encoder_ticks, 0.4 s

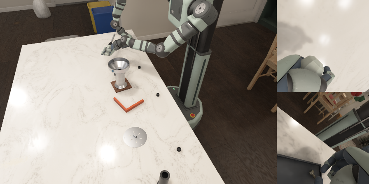R joints 97 16 -21 81 -39 -51 -155, 350 -333 774, -1 6 -100, -88 46 4, 4, tips 14 28 90, 15 51 91, 5 37 62, -8 34 56. L joints 42 -5 112 63 -6 43 57, 612 -149 871, 94 -33 6, 0 19 98, 0, tips 31 -52 88, 17 -30 65, 5 -27 61, -7 -24 58. Torso joints 770. Base. Camera 732 1052 1613, -23 -68 -70, -95 32 -1
3149,2226,1804,2967,1602,1470,285,4,14,28,90,15,51,91,5,37,62,-8,34,56,2523,1986,3325,2768,1976,2536,2693,0,31,-52,88,17,-30,65,5,-27,61,-7,-24,58,770,0,0,2048

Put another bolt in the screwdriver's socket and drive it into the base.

3119,2236,1819,2936,1604,1470,292,3,14,27,90,15,51,92,5,37,62,-8,34,56,2523,1986,3331,2771,1983,2539,2694,0,29,-63,81,17,-36,43,5,-37,46,-8,-34,41,770,0,0,2048
